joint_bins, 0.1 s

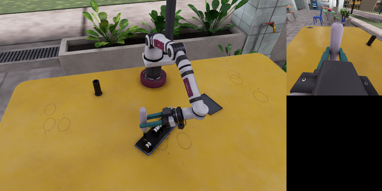R joints -8 67 58 -103 117 91, 479 -152 167, -20 -93 -31, -98 21 -1, 29. Camera 1053 -237 860, -73 11 -68, 18 98 -2

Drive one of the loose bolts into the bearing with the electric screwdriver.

128 128 128 128 128 128 0
